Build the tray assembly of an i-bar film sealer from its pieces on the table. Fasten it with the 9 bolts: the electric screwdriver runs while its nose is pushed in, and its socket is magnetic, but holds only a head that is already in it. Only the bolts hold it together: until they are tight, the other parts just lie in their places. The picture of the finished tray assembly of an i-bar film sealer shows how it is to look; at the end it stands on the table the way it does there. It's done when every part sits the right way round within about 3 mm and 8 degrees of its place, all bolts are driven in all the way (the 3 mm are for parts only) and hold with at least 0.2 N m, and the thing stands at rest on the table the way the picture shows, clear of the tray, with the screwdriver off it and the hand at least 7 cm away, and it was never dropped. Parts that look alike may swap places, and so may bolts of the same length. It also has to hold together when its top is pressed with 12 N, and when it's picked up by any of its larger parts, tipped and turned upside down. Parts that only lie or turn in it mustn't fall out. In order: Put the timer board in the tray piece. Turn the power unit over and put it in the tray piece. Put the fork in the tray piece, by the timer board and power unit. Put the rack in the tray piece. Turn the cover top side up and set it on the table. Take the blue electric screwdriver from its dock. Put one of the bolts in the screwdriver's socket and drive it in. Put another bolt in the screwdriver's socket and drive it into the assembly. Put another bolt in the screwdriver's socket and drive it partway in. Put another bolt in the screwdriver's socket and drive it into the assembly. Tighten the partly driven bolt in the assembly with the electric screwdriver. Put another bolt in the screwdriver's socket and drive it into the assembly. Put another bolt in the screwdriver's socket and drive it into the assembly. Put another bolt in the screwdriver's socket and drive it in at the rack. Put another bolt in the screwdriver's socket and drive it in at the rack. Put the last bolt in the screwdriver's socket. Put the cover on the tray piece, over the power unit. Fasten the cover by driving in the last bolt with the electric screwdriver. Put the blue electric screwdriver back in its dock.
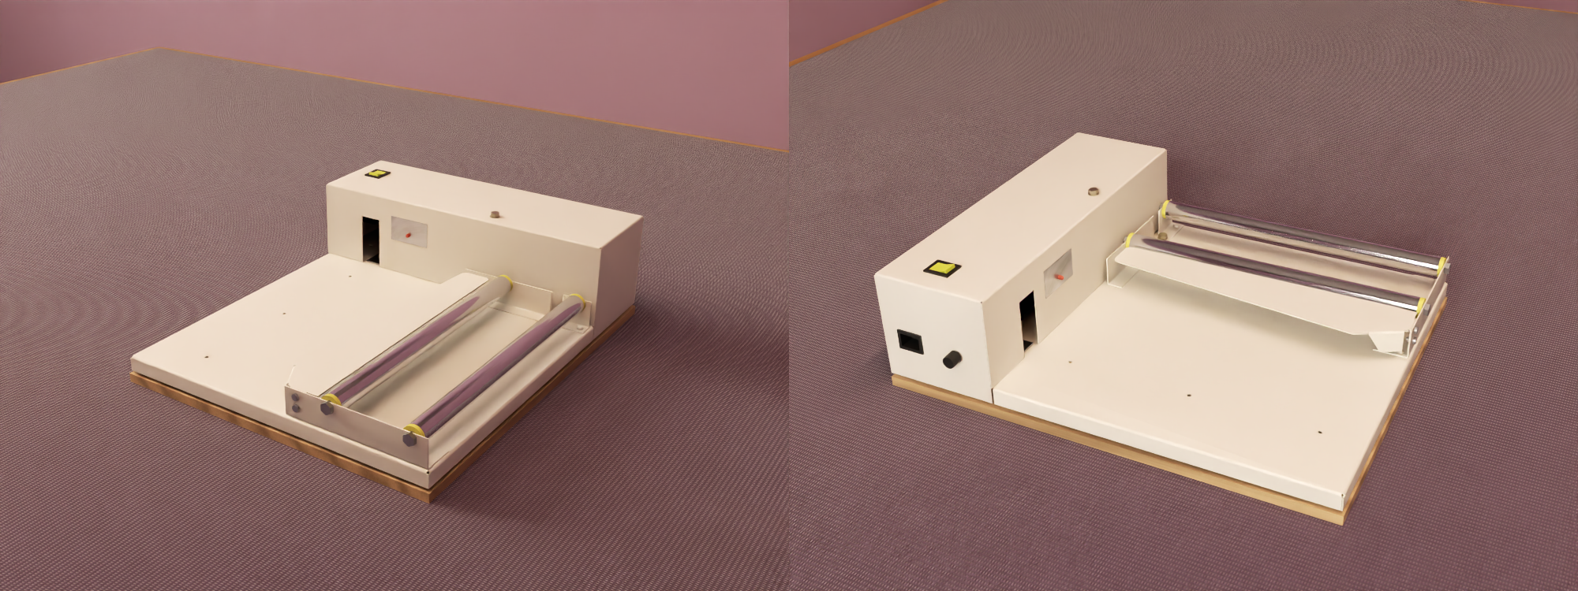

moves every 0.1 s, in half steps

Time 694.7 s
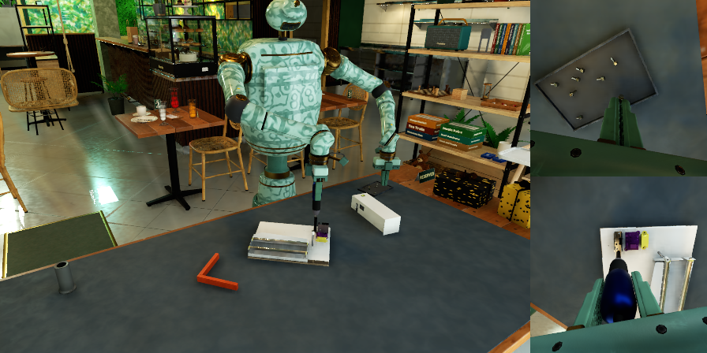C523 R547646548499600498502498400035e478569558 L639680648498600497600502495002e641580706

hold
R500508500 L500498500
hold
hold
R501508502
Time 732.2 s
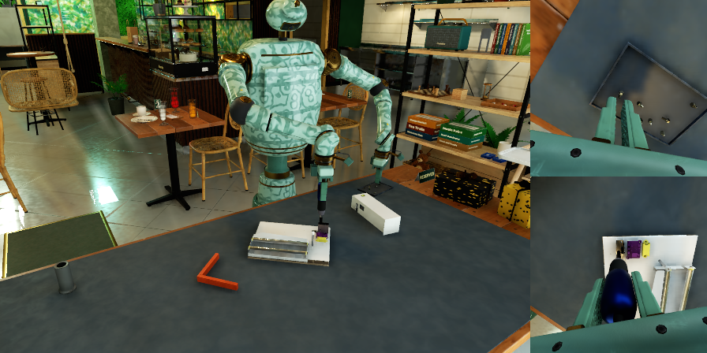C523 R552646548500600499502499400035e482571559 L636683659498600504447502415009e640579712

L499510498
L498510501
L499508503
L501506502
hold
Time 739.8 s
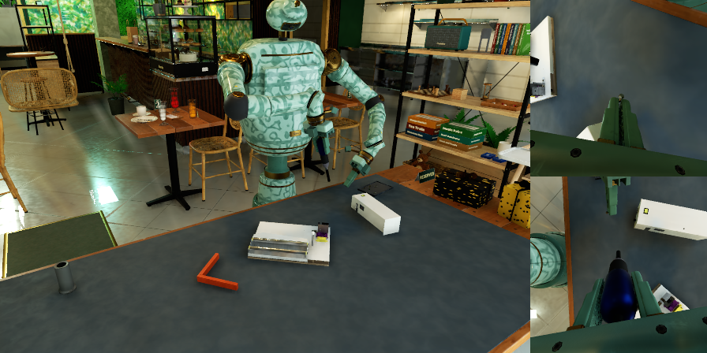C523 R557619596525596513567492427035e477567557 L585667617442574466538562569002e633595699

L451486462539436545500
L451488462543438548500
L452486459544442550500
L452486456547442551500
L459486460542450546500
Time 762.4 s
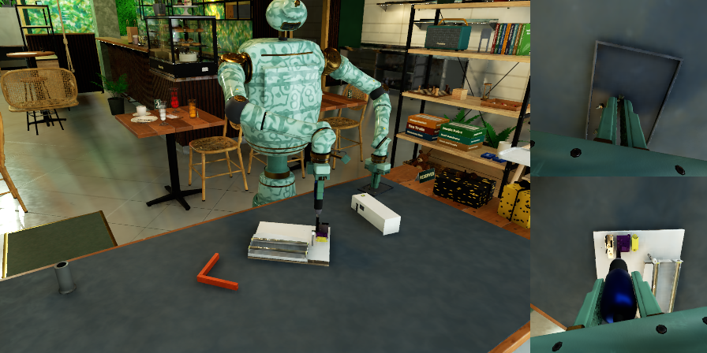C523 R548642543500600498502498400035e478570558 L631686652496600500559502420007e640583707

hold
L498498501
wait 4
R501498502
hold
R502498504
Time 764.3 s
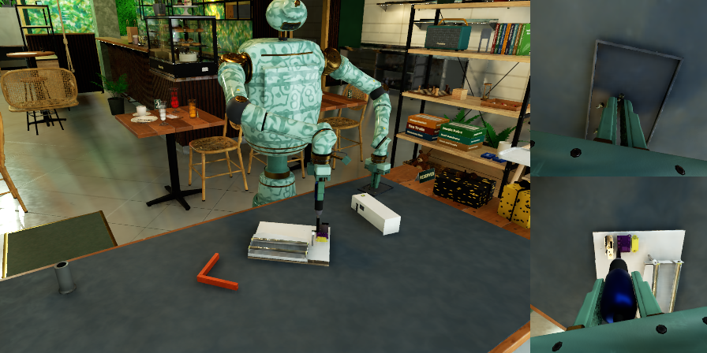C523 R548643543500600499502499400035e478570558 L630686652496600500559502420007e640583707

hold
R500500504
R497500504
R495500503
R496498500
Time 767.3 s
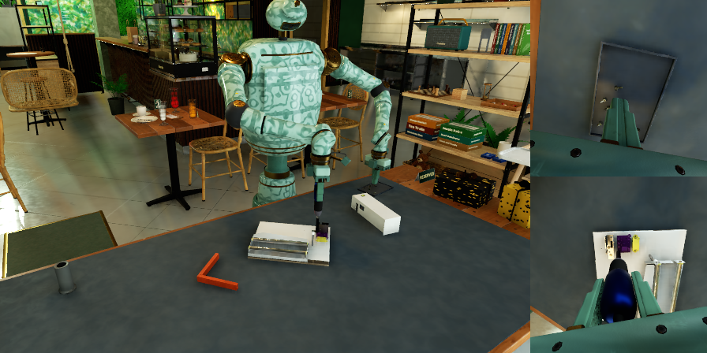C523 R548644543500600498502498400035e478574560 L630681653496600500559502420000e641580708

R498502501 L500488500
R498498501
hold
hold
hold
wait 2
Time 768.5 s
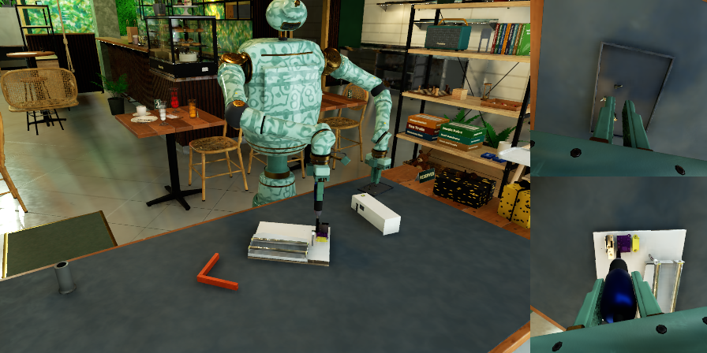C523 R548643543500600498502498400035e477574560 L630680653496600500559502420012e641579709

hold
L500500500
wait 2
L500502500
hold
L500500500
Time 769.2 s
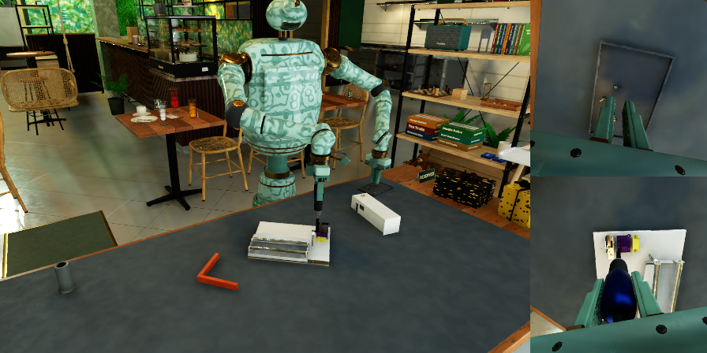C523 R548643543500600498502498400035e477574560 L631680652496600500559502420012e641580709

hold
hold
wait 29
L500498500500496500500
L500498500500486500500
L503498501500472500500
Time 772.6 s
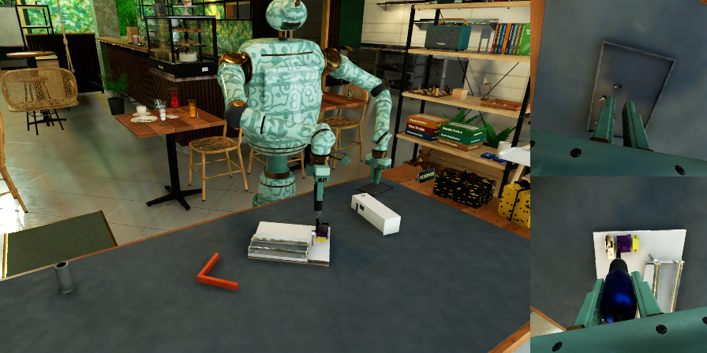C523 R548643543500600498502498400035e477574560 L631680652496600500565502424012e641579709

L505498502502454499500
L505496502502436499500
L505494502502422499500
L506494504502414499500
L507496505499410498500
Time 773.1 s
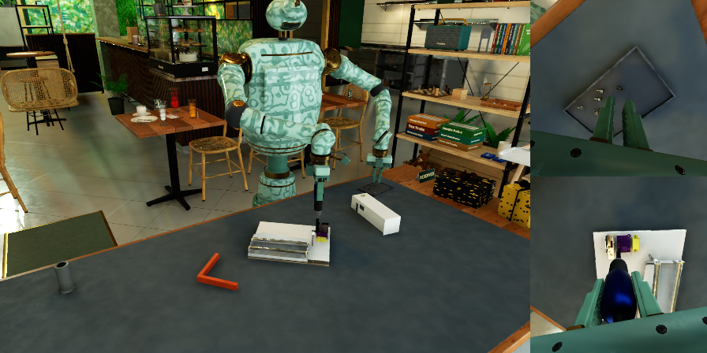C523 R548643543500600498502498400035e477574560 L632679653498600499598502481012e640580710

L507496505499408498500
L506496504500408500500
L508496503500410500500
L506498504499414498500
L506502504499424498500
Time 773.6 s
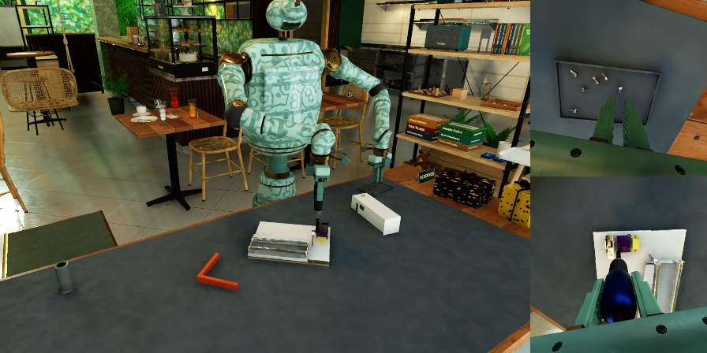C523 R548643543500600498502498400035e477574560 L633678654500600497585501553012e640580712

L504508503498442501500
L503510501498460501500
L501508502500480500500
L500506500500492500500
L500504500
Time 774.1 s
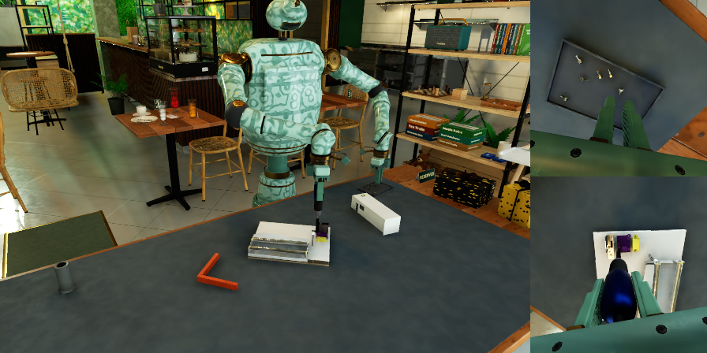C523 R548643543500600498502498400035e477574560 L633681654501600497563502578012e639582712

hold
hold
hold
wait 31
L500500500499500498497
L500504500499500498509
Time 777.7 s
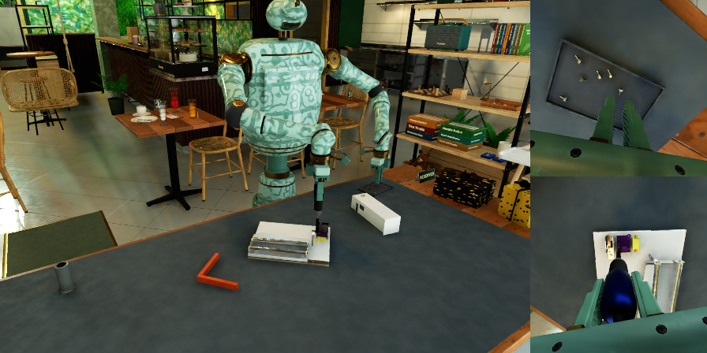C523 R548643543500600498502498400035e477574560 L634681654501600497563502578012e639582712

L498508501500498500500
L498510501500498500497
L498508501
L498508501500498500504
L498508501
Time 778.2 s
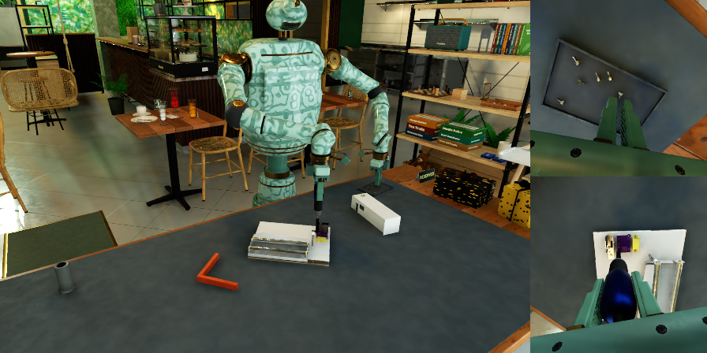C523 R548643543500600498502498400035e477574560 L633683654502600496562502578010e638583712

L500510500
L500510500
L501508502
L499504503
hold
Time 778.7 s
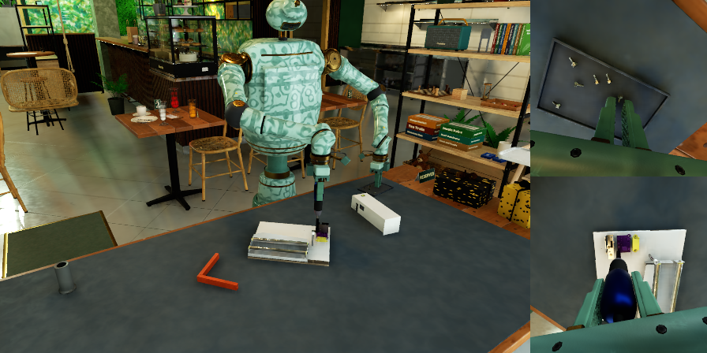C523 R548643543500600498502498400035e477574560 L633685655502600496562502579010e637585711

hold
hold
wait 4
L499500498
L501504497500500500497
hold
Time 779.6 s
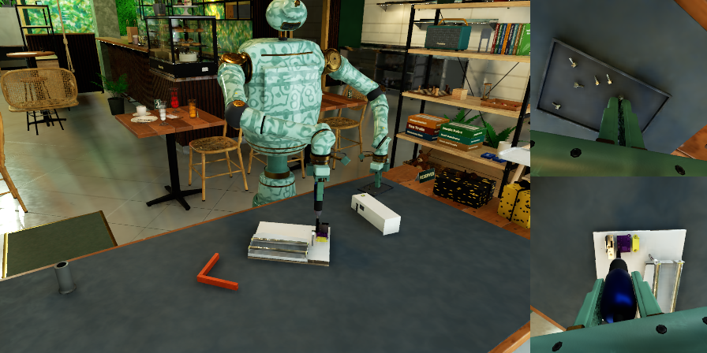C523 R548643543500600498502498400035e477574560 L633686654502600496562502579004e637585711

L500500500500500500497
L500500500
hold
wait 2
L500500500500500500509
hold
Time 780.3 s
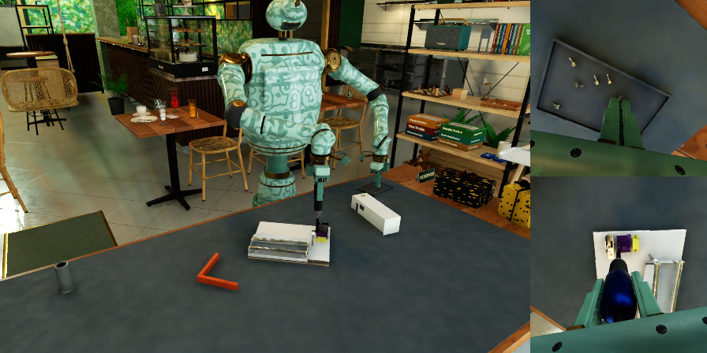C523 R548643543500600498502498400035e477574560 L633686654502600497562502579002e637585711

L500498500
L498492501
L498484501
L500474500
L500472500
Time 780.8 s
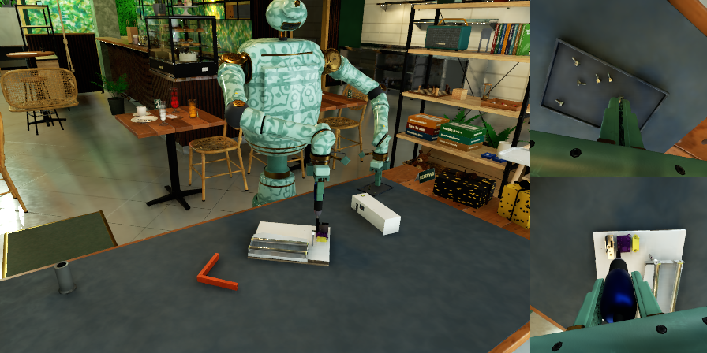C523 R548643543500600498502498400035e477574560 L633683654502600496562502579002e638583712

L499476498
L500484500
hold
hold
hold
hold
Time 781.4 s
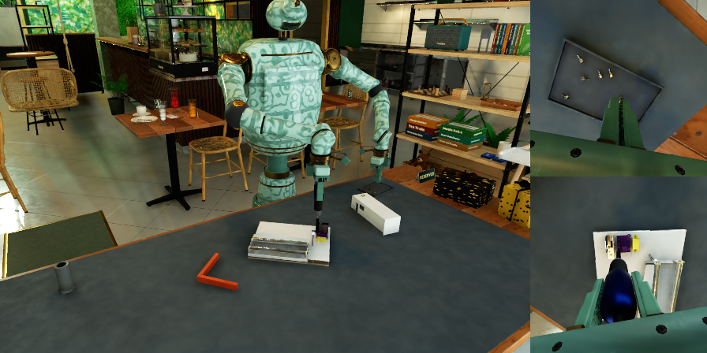C523 R548643543500600498502498400035e477574560 L633679654502600497562502579002e639581713

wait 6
L496500497
R500498500 L490498494496500506500
R500492500 L480496485493500512500
R500484500 L466492474487500524500
R496472502 L451488462482498533500
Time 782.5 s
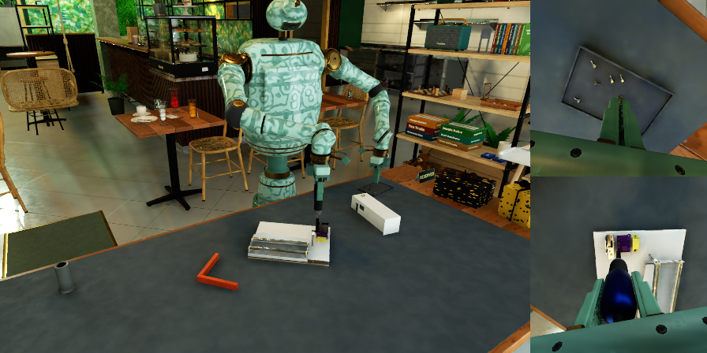C523 R548643543500600499502499400035e477574559 L629679651492599492561511578002e639581713

R492464511501496497500 L437484452479494539500
R485462525503490496500 L428480441479488543500
R477460540502484495500 L421478436482482546500
R472460558503480492500 L417476433486476549500e491524477
R467464574506474490500 L414476432490474549500
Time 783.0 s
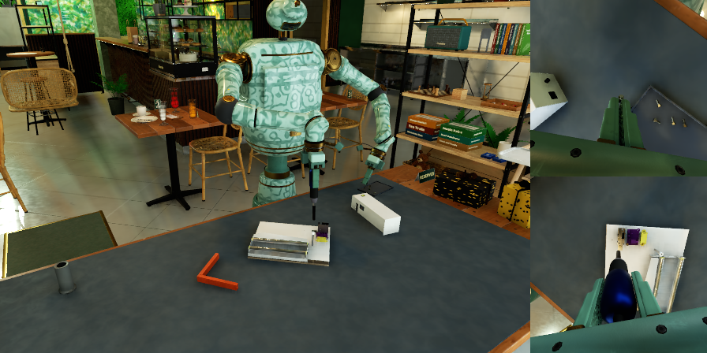C523 R544634549503600499511499401035e468570557 L612674637461588474543542580002e637585710

R469466584506468490500 L414476432496472548500
R483466586506466488500 L414478437503468547500
R499462587505464487500 L413478435509466547500
R516462585504464485500 L421478436517466545500
R533462584504464485500 L422478435523464544500
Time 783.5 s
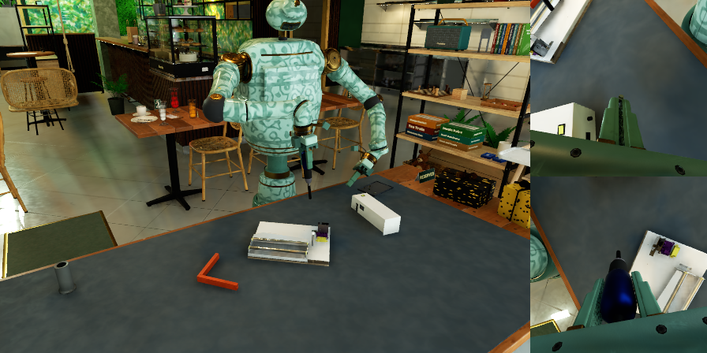C523 R540625572513599506539500408035e460568557 L589668619436566461498549587002e632596701

R547462580504466485500 L422478435531462543500
R554466572501470484500 L425480441534462539500
R554476567500472487500 L434486450536464534500
R548488555501478488500 L449490462533470527500
R539498539500486491500 L467492473526480517500
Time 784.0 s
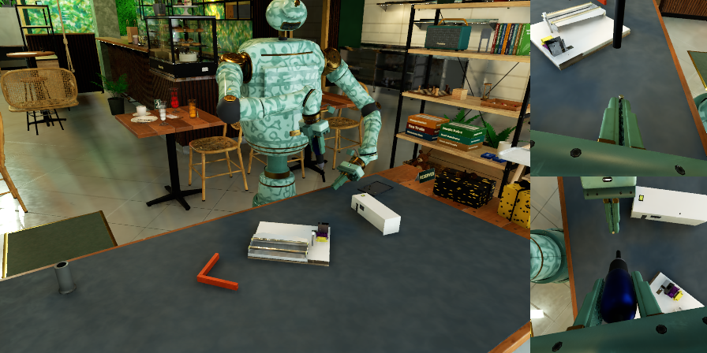C523 R553617592524596513565494424035e472570558 L569663602429555455453510587002e627601689

R527506525500492496500 L481494484516488510500
R514510511501496497500
R504510505
L501500502500500500500
hold
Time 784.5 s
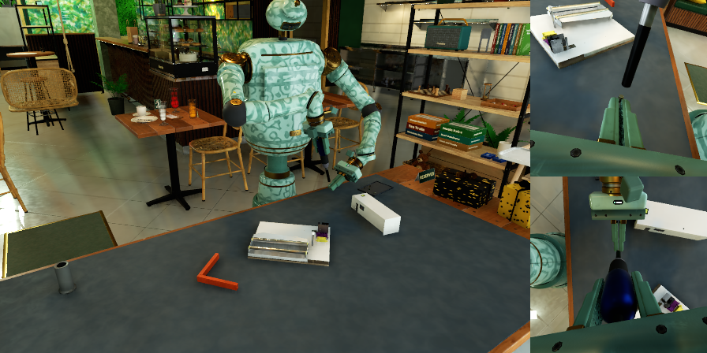C523 R557619595526596514567493427035e475573559 L566662600429555455448502585002e627601686

hold
hold
L498498501
hold
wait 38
L500498500500500500492
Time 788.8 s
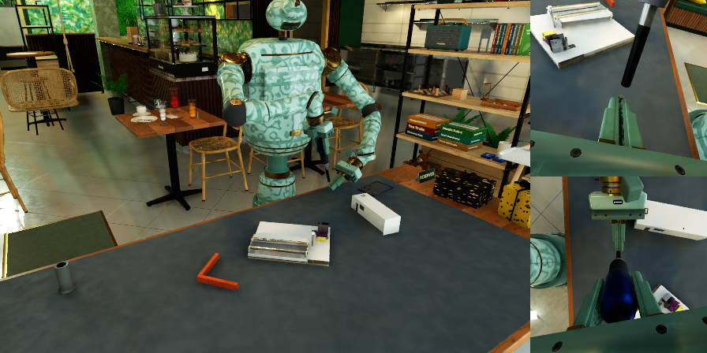C523 R557619595526596514567493426035e475573559 L566662600429555455448501585002e627601686

L500496500
L498492501
L498486501
L497482499
L496484497
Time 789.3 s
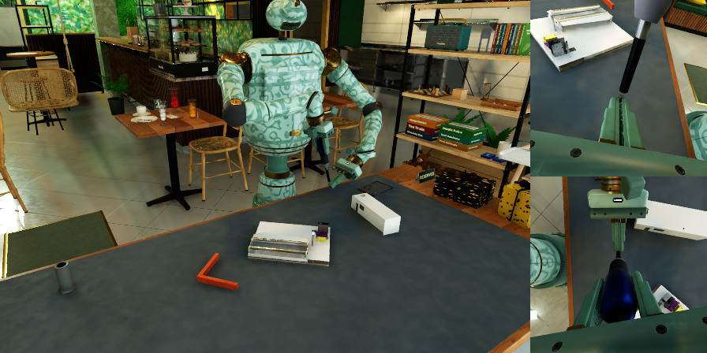C523 R557619595526596514567493426035e475573559 L566660600429555455448502585002e628600686

L497486499
L497488499
L498490501
L500494500
L500496500
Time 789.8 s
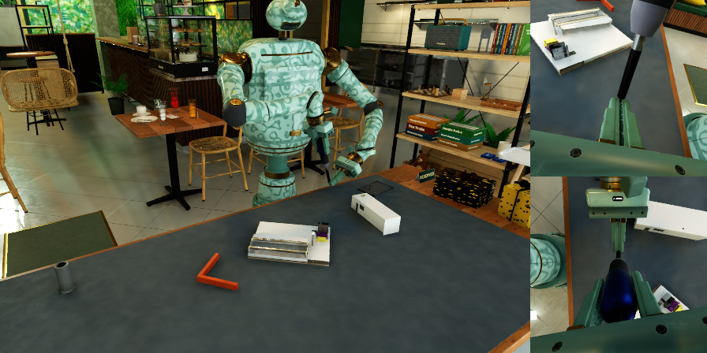C523 R557619595526596514567492426035e475573559 L566657599429555455448501585002e629599686

hold
L500498500
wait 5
L498498501
L498496501
hold
hold
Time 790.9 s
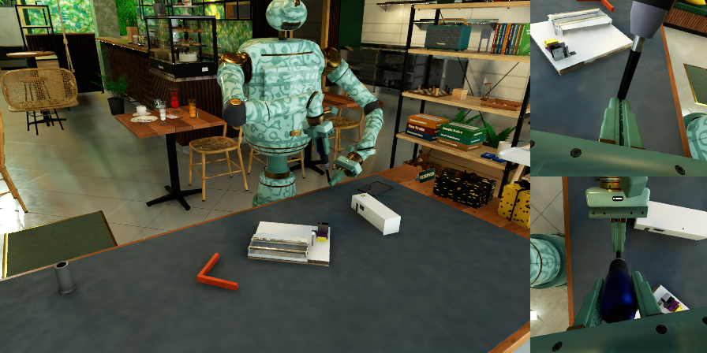C523 R557619595526596514567492426035e475573559 L566657599429555456448501585002e629599686

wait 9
R501500502 L496498500
hold
L499496498
L502494499
L503494501
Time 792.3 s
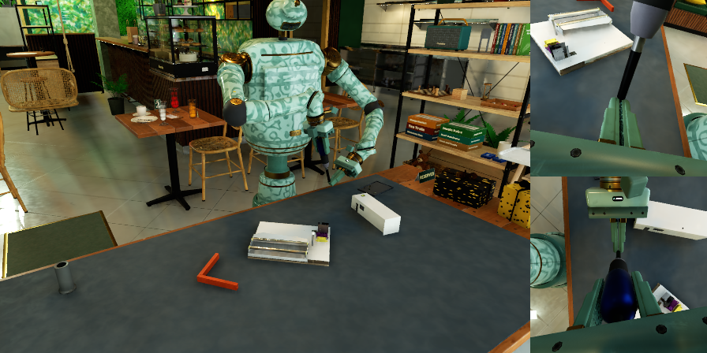C523 R557619595526596514567492426035e476572559 L566656599429555456448501585002e629599686

R499500503503508501500
R499502503506524504500 L499496503
R499502503510534506500 L497496504
R499500503510536506500 L493498503
R499500503510538506500 L494498501
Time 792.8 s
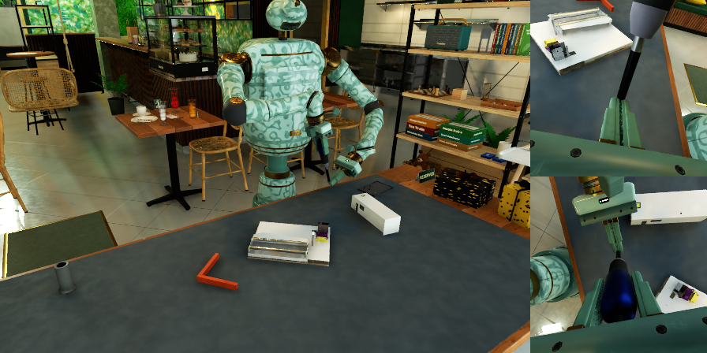C523 R557619595525596514547500412035e476572559 L565656600429555455447501585001e629598686

R501500502510542506500 L496496497
R503500501512546507500 L500496496
R501500502514552507500 L500496496
R499500503515556508500 L502494499
R500500504517558507500e500504500 L503494501
